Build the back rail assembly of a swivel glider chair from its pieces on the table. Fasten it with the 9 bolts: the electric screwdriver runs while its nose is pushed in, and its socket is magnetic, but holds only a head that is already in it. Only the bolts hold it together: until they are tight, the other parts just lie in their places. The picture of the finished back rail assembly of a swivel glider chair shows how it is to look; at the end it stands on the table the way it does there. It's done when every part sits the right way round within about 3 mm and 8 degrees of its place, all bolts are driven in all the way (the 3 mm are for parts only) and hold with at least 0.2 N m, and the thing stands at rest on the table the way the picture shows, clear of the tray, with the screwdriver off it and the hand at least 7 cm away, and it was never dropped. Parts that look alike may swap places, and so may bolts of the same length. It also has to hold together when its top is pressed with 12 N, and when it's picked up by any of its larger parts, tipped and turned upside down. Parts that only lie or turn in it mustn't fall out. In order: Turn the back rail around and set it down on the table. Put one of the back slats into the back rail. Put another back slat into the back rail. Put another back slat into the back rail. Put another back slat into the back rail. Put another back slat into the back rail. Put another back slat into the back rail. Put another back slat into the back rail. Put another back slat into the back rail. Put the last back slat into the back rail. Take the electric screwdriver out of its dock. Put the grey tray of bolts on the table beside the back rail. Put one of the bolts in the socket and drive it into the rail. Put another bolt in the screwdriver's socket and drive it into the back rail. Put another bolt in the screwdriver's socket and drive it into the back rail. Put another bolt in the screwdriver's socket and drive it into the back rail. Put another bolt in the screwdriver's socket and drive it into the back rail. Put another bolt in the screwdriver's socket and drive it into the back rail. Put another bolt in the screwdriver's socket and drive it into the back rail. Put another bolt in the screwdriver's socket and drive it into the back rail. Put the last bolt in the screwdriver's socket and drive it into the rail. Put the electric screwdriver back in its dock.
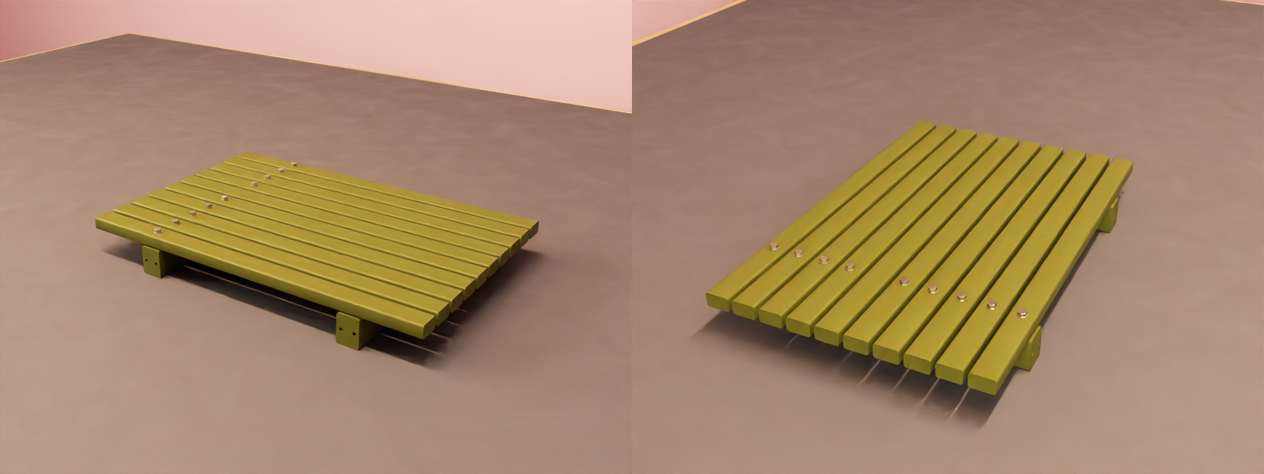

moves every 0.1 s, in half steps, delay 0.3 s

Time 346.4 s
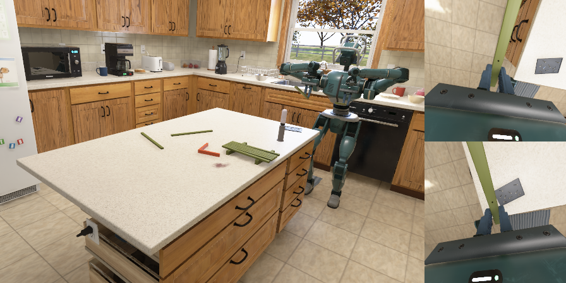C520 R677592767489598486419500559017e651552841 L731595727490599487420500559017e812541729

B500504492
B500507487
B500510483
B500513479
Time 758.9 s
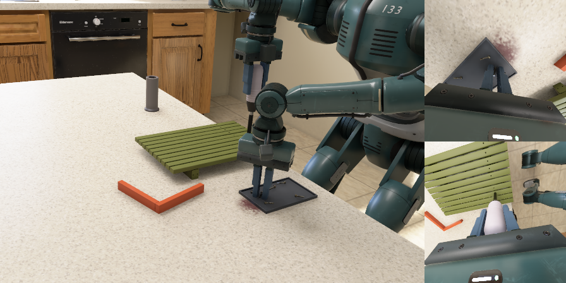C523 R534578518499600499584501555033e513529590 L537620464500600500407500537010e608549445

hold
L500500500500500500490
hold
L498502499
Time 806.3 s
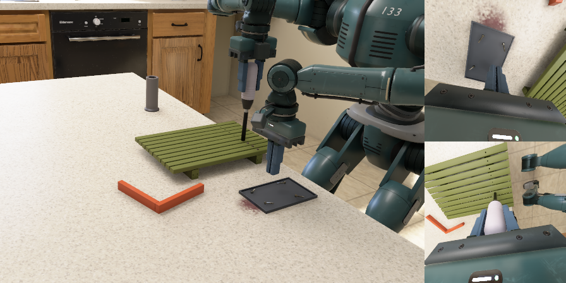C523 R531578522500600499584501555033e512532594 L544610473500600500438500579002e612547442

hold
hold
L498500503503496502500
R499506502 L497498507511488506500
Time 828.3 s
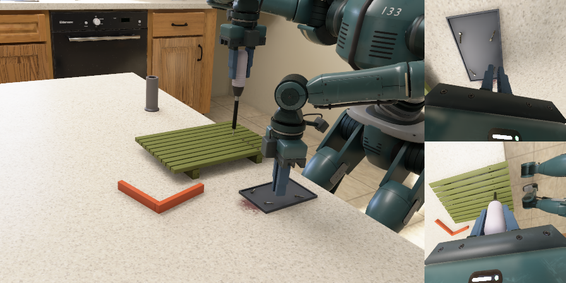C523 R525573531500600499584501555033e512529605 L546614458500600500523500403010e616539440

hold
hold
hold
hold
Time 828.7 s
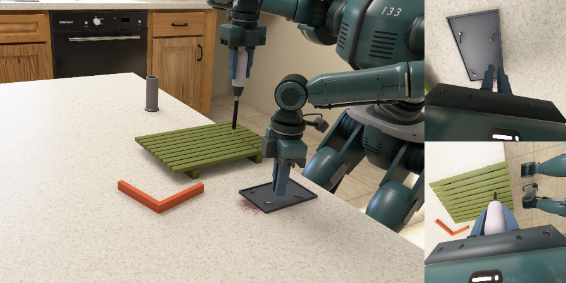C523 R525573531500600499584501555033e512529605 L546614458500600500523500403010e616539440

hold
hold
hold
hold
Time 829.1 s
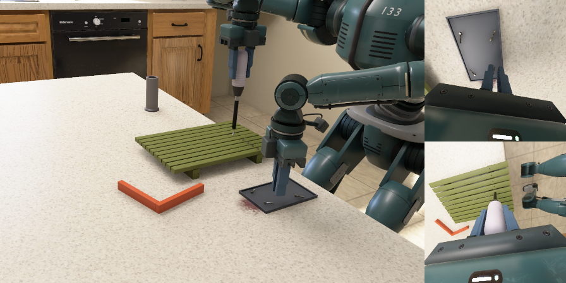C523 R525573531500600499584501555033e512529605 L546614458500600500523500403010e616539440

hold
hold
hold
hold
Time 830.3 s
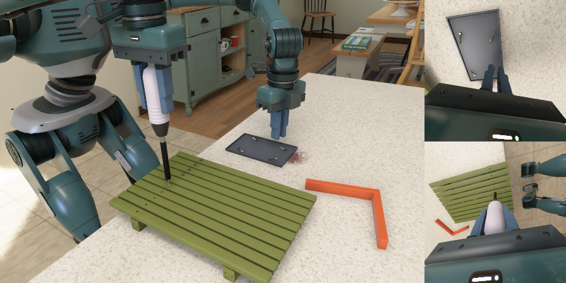C529 R475552370501600500418501557033e411508331 L536593417500600500582500557010e527518489

R502498503
R503498505
R503498505
R502498503
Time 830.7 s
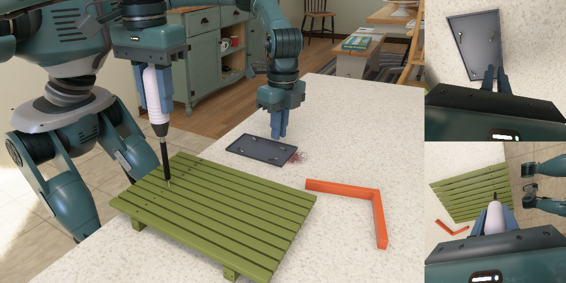C529 R475552370501600500418501557033e411508331 L536593417500600500582500557010e527518489

hold
R499500498
hold
R499500498
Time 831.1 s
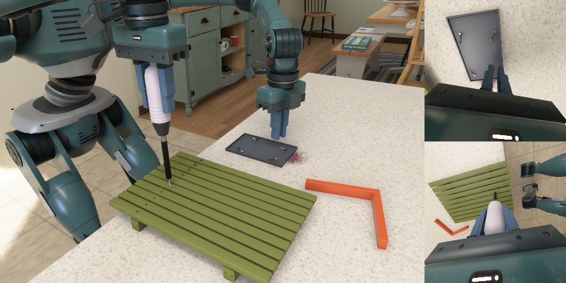C529 R475552371501600500418501557033e412508331 L536593417500600500582500557010e527518489

R499498498
hold
hold
hold
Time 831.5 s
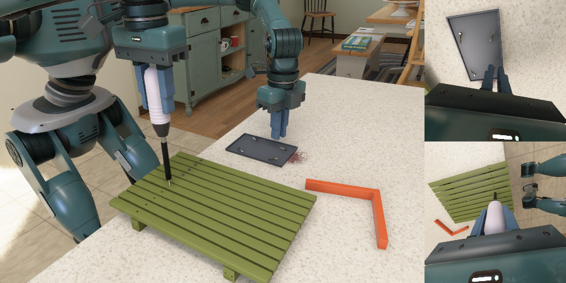C529 R475552371501600500418501557033e412508331 L536593417500600500582500557010e527518489

Re507540501
Le500500500
hold
hold
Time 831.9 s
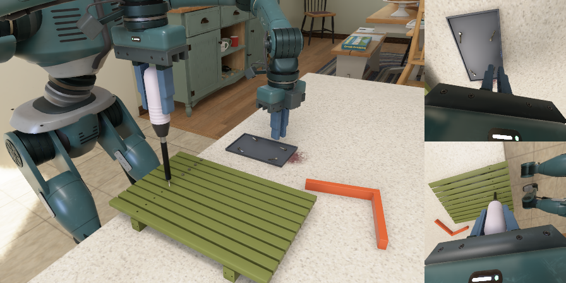C529 R475552371501600500418501557033e412508331 L536593417500600500582500557010e527518489

hold
hold
hold
hold
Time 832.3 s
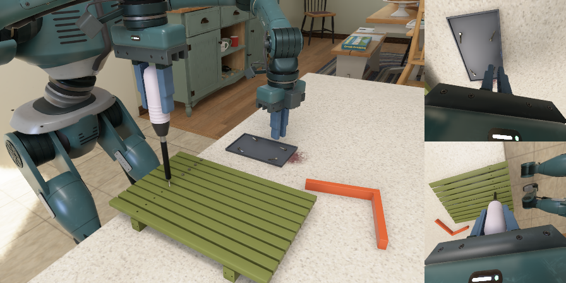C529 R475552371501600500418501557033e412512331 L536593417500600500582500557010e527518489

hold
hold
hold
hold
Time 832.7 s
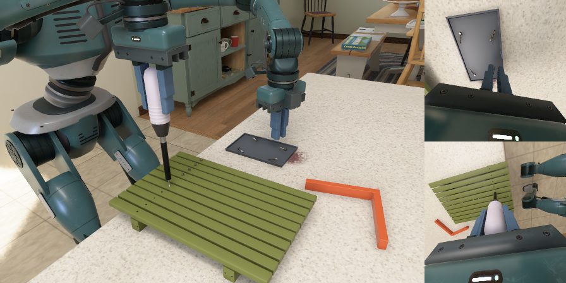C529 R475552371501600500418501557033e412512331 L536593417500600500582500557010e527518489

hold
R500500500
R500504500
R500506500
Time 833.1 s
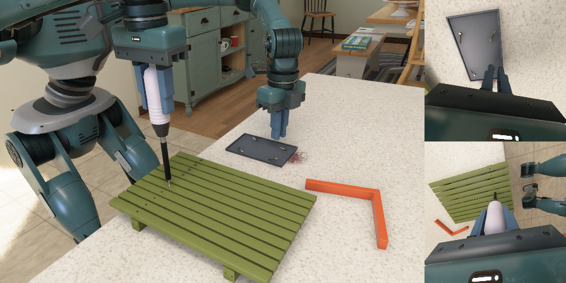C529 R475552371501600500418501557033e412512331 L536593417500600500582500557010e527518489

hold
R500500500
R499500498
R499502498
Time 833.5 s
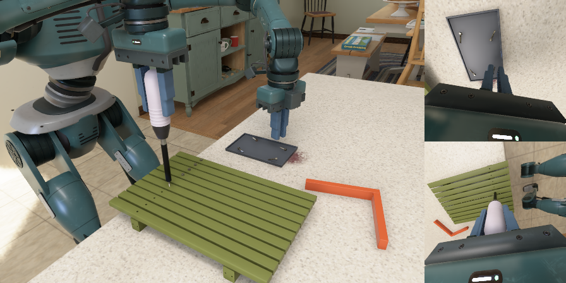C529 R475553371501600500418501557033e412513331 L536593417500600500582500557010e527518489

R500502500
R500502500
R500502500
R500502500
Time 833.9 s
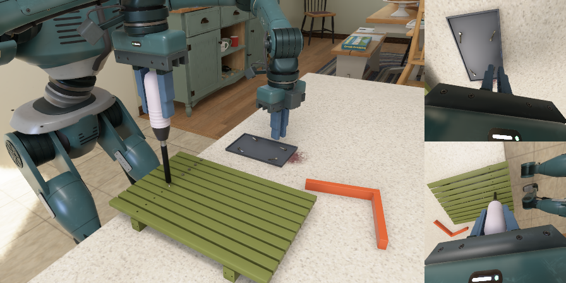C529 R475554370501600500418501557033e412513331 L536593417500600500582500557010e527518489

R500502500
R500498500
hold
hold
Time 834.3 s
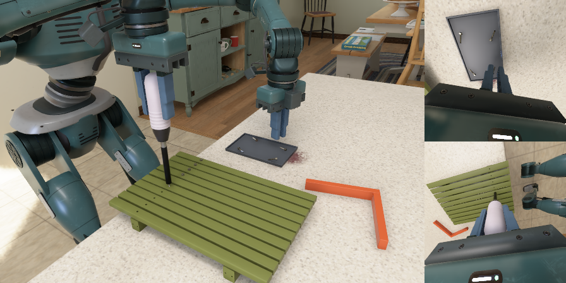C529 R475555370501600500418501557033e412514331 L536593417500600500582500557010e527518489

hold
hold
hold
hold
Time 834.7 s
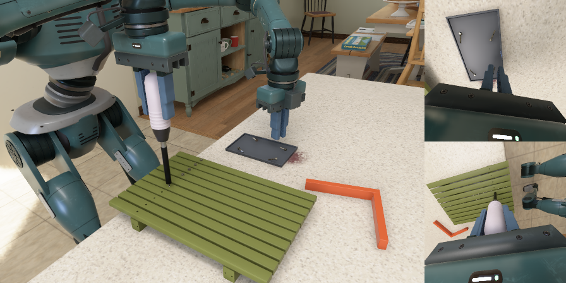C529 R475555370501600500418501557033e412514331 L536593417500600500582500557010e527518489

hold
hold
hold
hold
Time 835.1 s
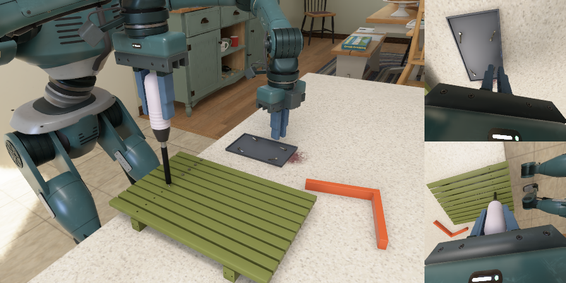C529 R475555370501600500418501557033e412514331 L536593417500600500582500557010e527518489

hold
hold
hold
hold
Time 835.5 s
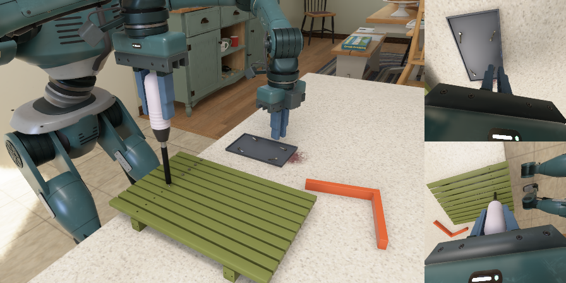C529 R475555370501600500418501557033e412514331 L536593417500600500582500557010e527518489

hold
hold
hold
hold
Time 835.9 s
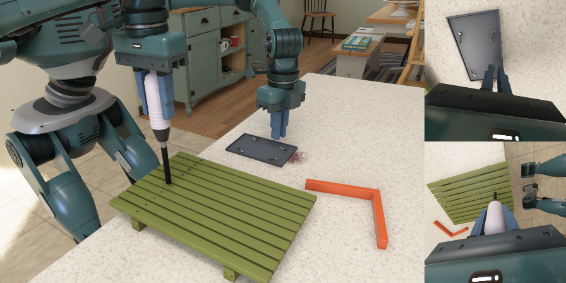C529 R475555370501600500418501557033e412514331 L536593417500600500582500557010e527518489

hold
R500500500
R501502502
hold
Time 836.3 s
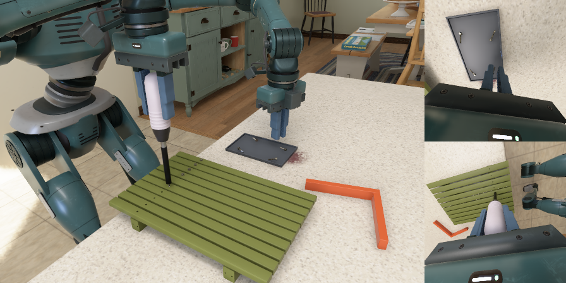C529 R475555370501600500418501557033e412514331 L536593417500600500582500557010e527518489

R502502503
R502502503
R502500503
hold
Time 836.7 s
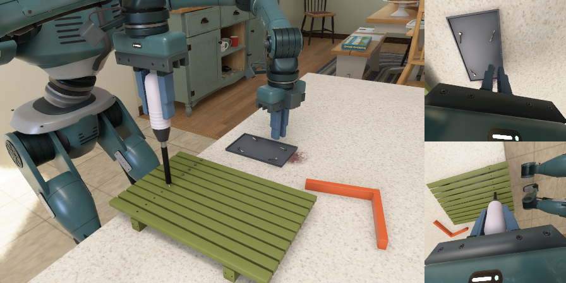C529 R475555371501600500418501557033e412514331 L536593417500600500582500557010e527518489

hold
R499500498
R498500497
R498500497
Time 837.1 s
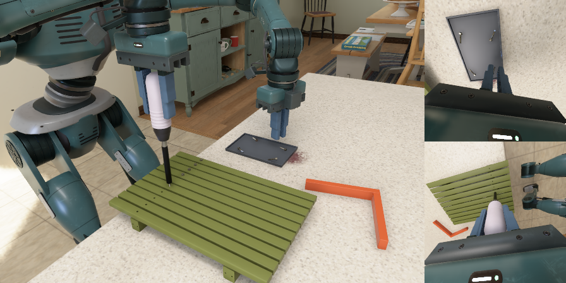C529 R475555371500600499418501557033e413513331 L536593417500600500582500557010e527518489

R498500497
R497500495
hold
hold
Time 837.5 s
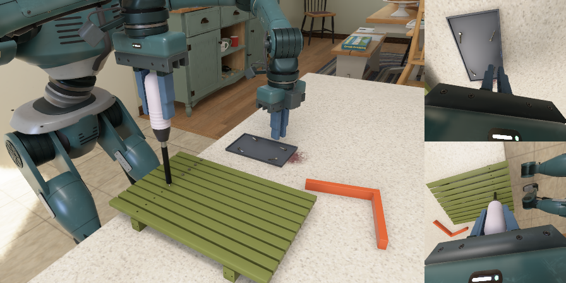C529 R475555371501600500418501557033e412514331 L536593417500600500582500557010e527518489

R500500500
hold
R501500502
hold
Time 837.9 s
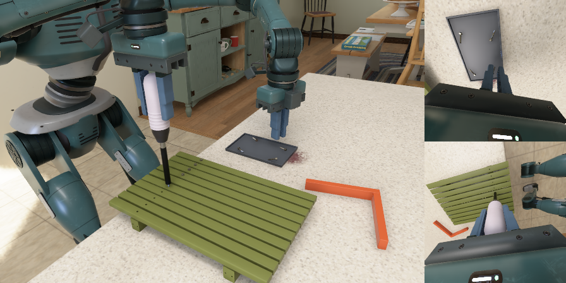C529 R475555370501600500418501557033e411514331 L536593417500600500582500557010e527518489

R501500502
hold
hold
hold
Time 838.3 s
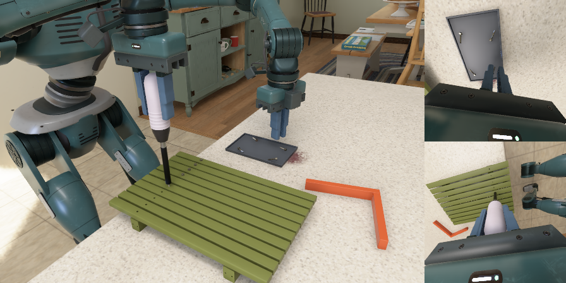C529 R475555370501600500418501557033e412514331 L536593417500600500582500557010e527518489

hold
Re508538502
hold
R502500499
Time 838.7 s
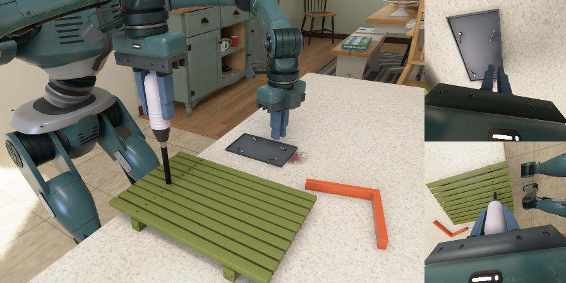C529 R475555371501600500418501557033e412514331 L536593417500600500582500557010e527518489

hold
hold
hold
hold
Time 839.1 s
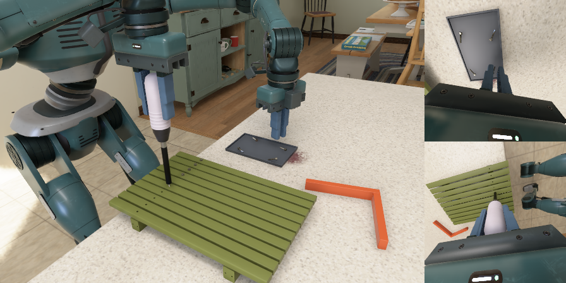C529 R475555371501600500418500557033e413519331 L536592417500600500582500557010e527519489

hold
hold
hold
hold
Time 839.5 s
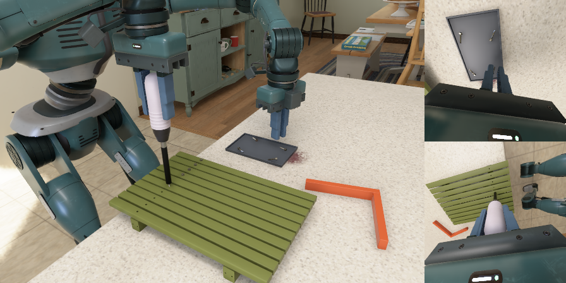C529 R475555371501600500418500557033e413519331 L536593417500600500582500557010e527519489

hold
R500502500
R500506500
R500508500
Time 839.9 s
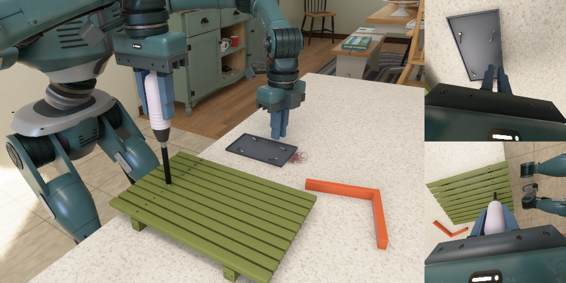C529 R475555371501600500418500557033e413519331 L536593417500600500582500557010e527519489

R500508500
hold
hold
hold
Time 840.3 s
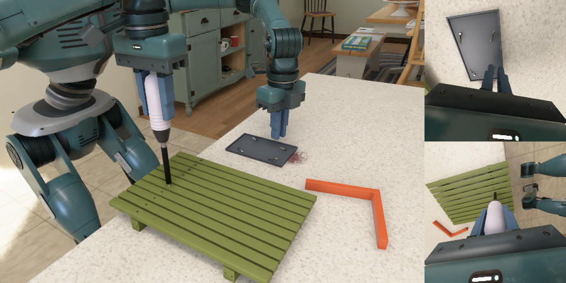C529 R475555371501600500418501557033e413519331 L536593417500600500582500557010e527519489

hold
R502508499
hold
hold
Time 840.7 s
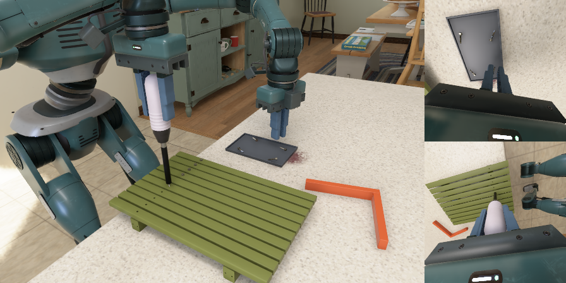C529 R475555371501600500418501557033e413519331 L536593417500600500582500557010e527519489

hold
R499508498
hold
hold
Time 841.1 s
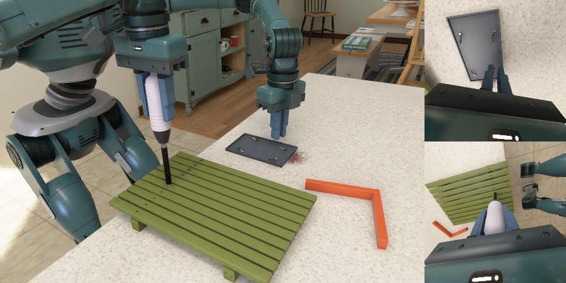C529 R475555371501600500418500557033e413519331 L536593417500600500582500557010e527519489

hold
R500508500
hold
hold
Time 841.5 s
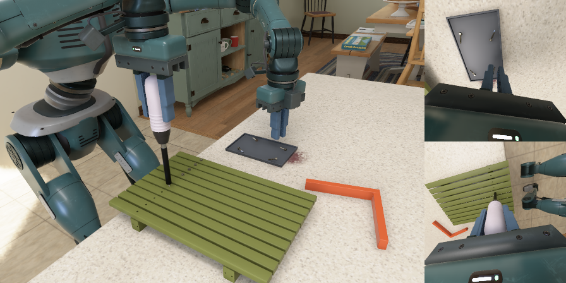C529 R475556371501600500418501557033e413519331 L536593417500600500582500557010e527519489

R502508499
hold
hold
R500508500
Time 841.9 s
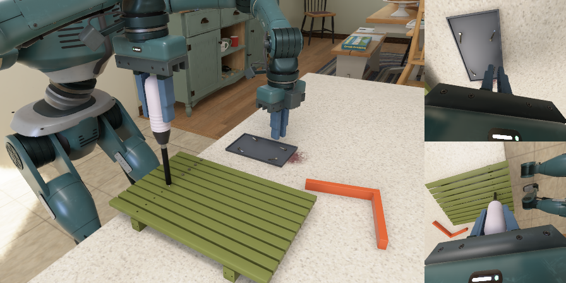C529 R475556371501600500418501557033e413519331 L536593417500600500582500557010e527519489

hold
hold
hold
hold
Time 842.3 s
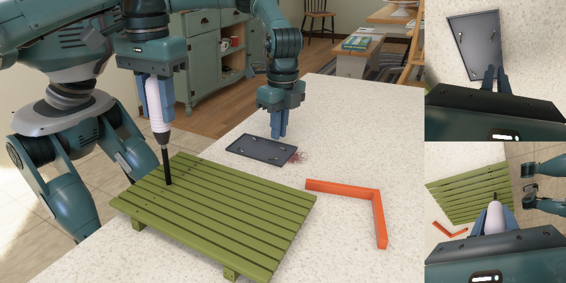C529 R475556371501600500418501557033e413519331 L536593417500600500582500557010e527519489

R500508500
hold
hold
R501508497
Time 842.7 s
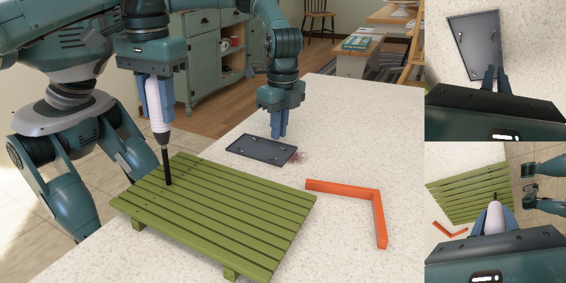C529 R475556371501600500418501557033e413519331 L536593417500600500582500557010e527519489

hold
hold
R500508500
hold
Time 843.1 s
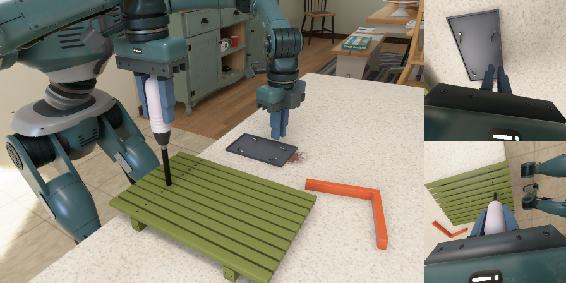C529 R475556371501600500418501557033e413519331 L536593417500600500582500557010e527519489

hold
hold
hold
R502508499
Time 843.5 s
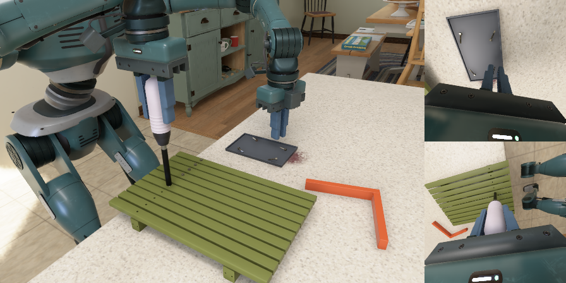C529 R475556371501600500418501557033e413520331 L536593417500600500582500557010e527519489

hold
R500508500
hold
hold
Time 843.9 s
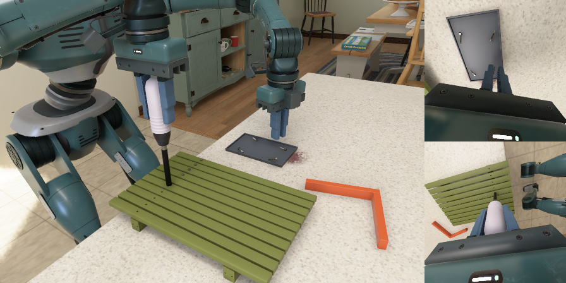C529 R475557371501600500418500557033e413520331 L536592417500600500582500557010e527519489

R502508499
hold
R500508500
R500510500
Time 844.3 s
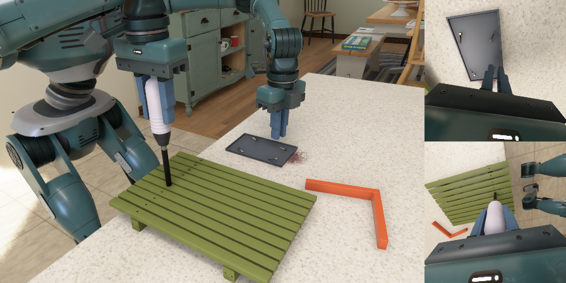C529 R475557371501600500418501557033e413520331 L536593417500600500582500557010e527519489

hold
hold
hold
hold
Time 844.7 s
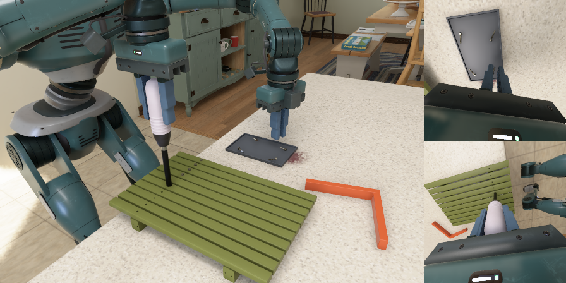C529 R475557371501600500418501557033e413520331 L536592417500600500582500557010e527519489

hold
hold
hold
hold
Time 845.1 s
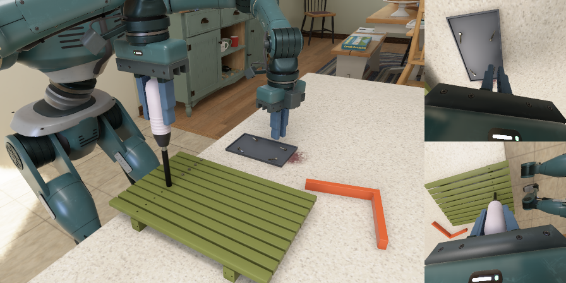C529 R475557371501600500418501557033e413520331 L536593417500600500582500557010e527519489

hold
hold
hold
hold
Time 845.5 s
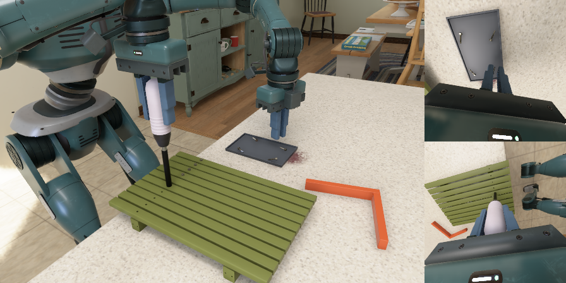C529 R475557371501600500418501557033e413520331 L536593417500600500582500557010e527519489

hold
hold
hold
L502502499
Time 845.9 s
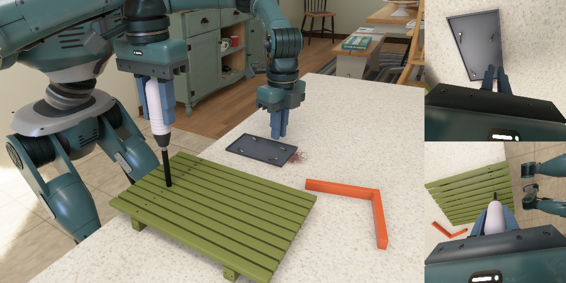C529 R475557371501600500418501557033e413520331 L536593417500600500582500557010e527519489

L504504495500504500500
L505506493500506500500
L504508491500506500500
L505508493500506500500
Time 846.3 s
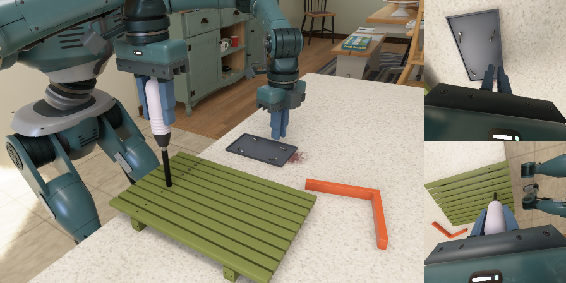C529 R475557371501600500418501557033e413520331 L536593417500600500582500557010e527519489

L507506492500506500500
L505506493500504500500
L502510496
L502512499
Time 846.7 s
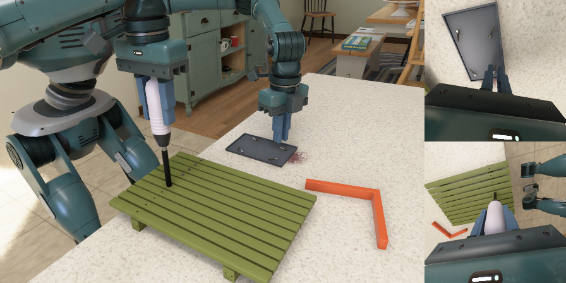C529 R475557371501600500418501557033e413520331 L537594415500600500585500553010e527520487

L500512500
L500512500
L500510500
L502510499
